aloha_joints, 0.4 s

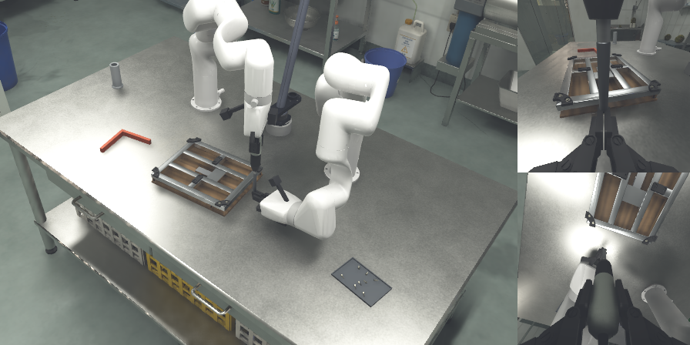R joints 55 35 4 61 -2 84 123, 402 206 1035, 1 1 -100, -90 -43 -1, 31. L joints -16 29 -4 134 64 87 -165, 404 228 828, -8 -97 -21, -100 8 0, 2. Camera 1370 960 1989, -60 -46 -66, -63 78 3
[-0.281, 0.514, -0.069, 2.332, 1.119, 1.511, -2.886, 0.02, 0.965, 0.606, 0.064, 1.069, -0.038, 1.460, 2.146, 0.35]

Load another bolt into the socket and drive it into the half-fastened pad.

[-0.282, 0.514, -0.069, 2.332, 1.118, 1.514, -2.886, 0.00, 0.932, 0.609, 0.117, 1.066, -0.066, 1.463, 1.823, 0.00]
